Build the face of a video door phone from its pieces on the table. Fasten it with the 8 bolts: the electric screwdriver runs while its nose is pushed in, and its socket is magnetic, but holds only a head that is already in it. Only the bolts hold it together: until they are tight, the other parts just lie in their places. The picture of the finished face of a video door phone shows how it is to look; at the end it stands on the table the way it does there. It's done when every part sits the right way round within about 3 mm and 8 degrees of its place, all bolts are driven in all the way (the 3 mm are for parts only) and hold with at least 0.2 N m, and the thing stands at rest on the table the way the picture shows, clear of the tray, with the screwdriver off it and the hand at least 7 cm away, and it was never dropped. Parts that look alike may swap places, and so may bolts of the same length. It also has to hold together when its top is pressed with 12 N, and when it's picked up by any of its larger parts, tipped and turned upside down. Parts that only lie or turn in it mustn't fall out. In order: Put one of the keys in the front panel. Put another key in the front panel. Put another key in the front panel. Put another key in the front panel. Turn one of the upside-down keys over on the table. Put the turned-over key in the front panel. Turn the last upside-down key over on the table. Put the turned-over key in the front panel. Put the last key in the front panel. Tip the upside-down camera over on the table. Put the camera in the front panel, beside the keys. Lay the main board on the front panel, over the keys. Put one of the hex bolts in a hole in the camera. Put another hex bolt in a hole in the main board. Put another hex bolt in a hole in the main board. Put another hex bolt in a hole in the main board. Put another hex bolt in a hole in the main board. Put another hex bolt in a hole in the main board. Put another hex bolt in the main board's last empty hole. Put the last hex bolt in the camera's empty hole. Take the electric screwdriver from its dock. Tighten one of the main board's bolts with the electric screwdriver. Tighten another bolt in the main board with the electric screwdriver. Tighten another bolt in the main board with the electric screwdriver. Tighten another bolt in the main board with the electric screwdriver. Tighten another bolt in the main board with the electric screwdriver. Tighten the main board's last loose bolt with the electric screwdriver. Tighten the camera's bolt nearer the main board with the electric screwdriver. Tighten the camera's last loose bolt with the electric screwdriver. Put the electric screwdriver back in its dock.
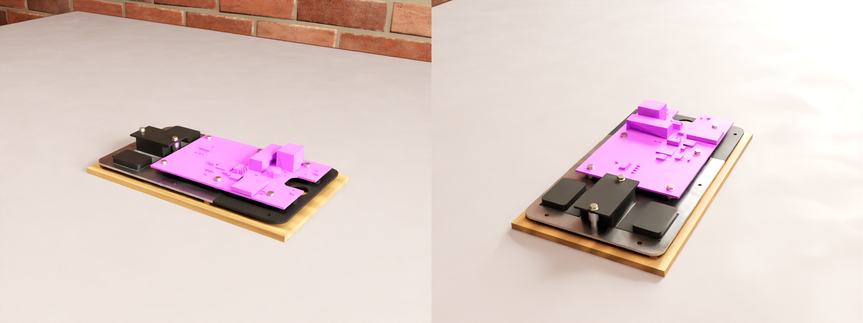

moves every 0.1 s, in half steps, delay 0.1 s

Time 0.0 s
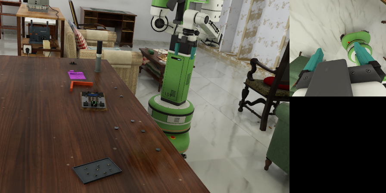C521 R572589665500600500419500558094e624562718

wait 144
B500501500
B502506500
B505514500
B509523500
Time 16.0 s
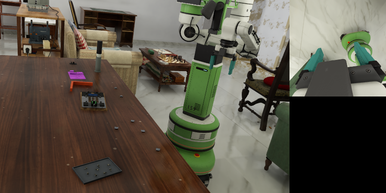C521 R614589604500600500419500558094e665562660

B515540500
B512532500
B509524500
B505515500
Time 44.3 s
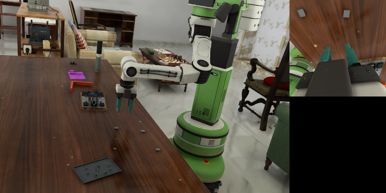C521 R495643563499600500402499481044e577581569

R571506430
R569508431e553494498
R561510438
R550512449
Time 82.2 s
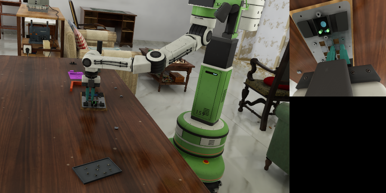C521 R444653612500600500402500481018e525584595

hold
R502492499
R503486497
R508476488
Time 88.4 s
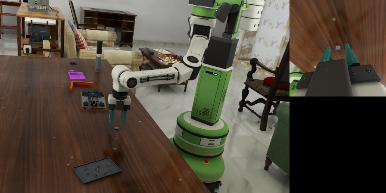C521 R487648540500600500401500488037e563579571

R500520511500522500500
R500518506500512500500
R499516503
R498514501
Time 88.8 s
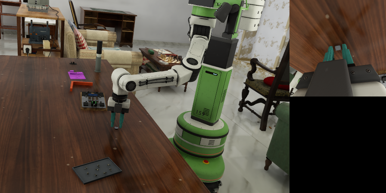C521 R487653543500600500400500504027e564582572

R500512500
R500510500
R500508500
R500506500
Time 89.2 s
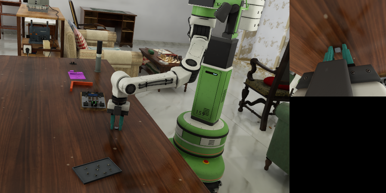C521 R487656543500600500400500504027e563583572

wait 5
R502502499
R502500499
R501496502
R501494502
R501492502
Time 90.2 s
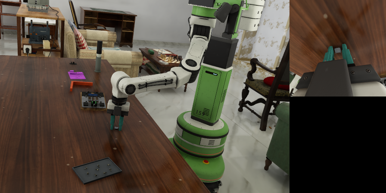C521 R487656543500600500400500504027e563583572

R500492500
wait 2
R501498502500500500473
hold
R500500500
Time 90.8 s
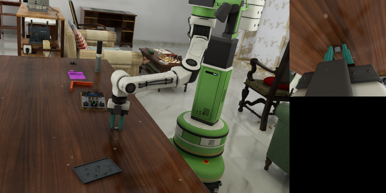C521 R487655543500600500400500504027e563583572

hold
hold
hold
hold
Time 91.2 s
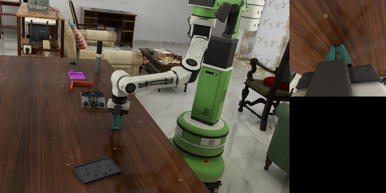C521 R487655543500600500400500504016e563583572

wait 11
R500498500
R499492503
R499484507
R494472518e503484492
R485464532500496500500
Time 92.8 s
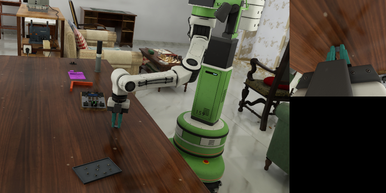C521 R487653544500600500400500504016e563582572

R476460553500494500500
R469466571500494500500
R463474584500494500500
R459484595500492500500e470498510
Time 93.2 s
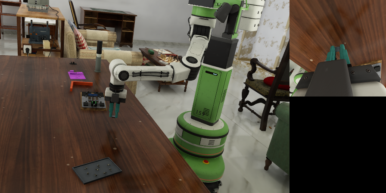C521 R481645556499600500400499500016e563580571

R456492598500490500500
R454496599502492499500
R457500600502492499500
R457500600500490500500e451506522
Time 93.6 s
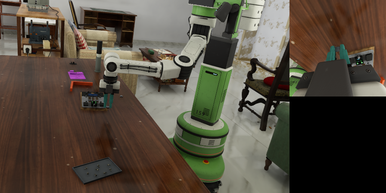C521 R472644577500600500400500494016e555580574

R456500598500490500500
R456500598500492500500
R459502599500492500500
R461504594501492502500e448504537
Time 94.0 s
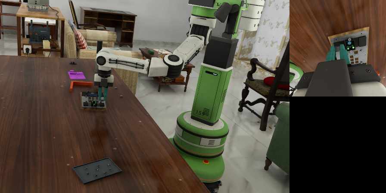C521 R462644598500600500401500487016e544582580

R465506584501494502500
R471508571500494500500
R478508550
R485504532500498500500
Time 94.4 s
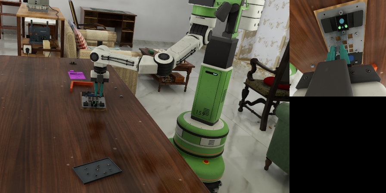C521 R455645615500600500402500482016e534583587

R493502514501498502500
hold
hold
hold
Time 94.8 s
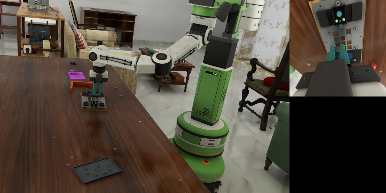C521 R454646617499600500402499481016e531584590

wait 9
R501502502
R501506502
R501512502
R502516499
R500518500
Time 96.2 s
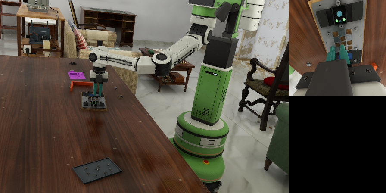C521 R454647618499600500402499481016e531585590

R500518500
R500514500
R499508498
R500506500
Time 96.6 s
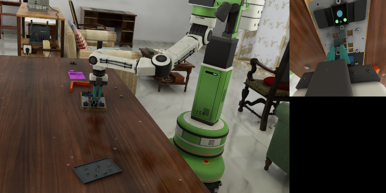C521 R454651618499600500402499481016e532587591

hold
hold
R500500500
hold
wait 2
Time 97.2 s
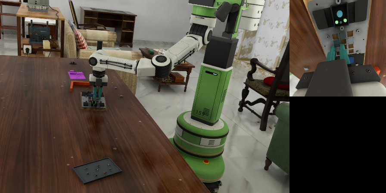C521 R454652617499600500402499481016e532587591

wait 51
R500498500500500500515
R500498500500500500505
hold
hold
hold
hold
hold
R501496502
R501490502
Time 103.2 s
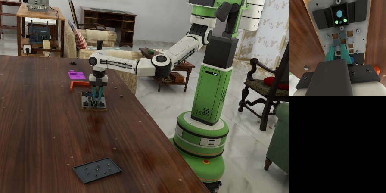C521 R454652617499600500402499481021e532587591

R505480511e497488493
R512472523500500500523
R518468544
R525470565
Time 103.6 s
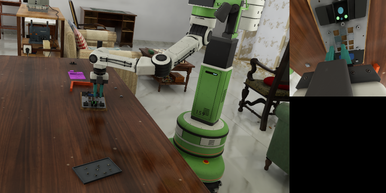C521 R455648620499600500402499481021e532585590

R532478582e493502509
R539486594
R541492600
R542498602e480516525
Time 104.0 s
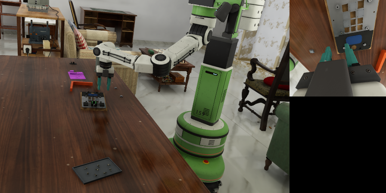C521 R461643636499600500402499481044e531586591

R541502600
R539506601
R536508593e475518539
R531510580
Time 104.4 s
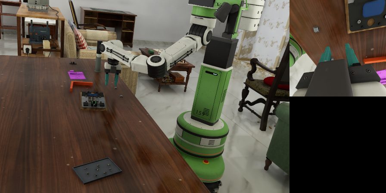C521 R470644658499600500402499481044e526590598

R523512562
R518510543
R510506524
hold
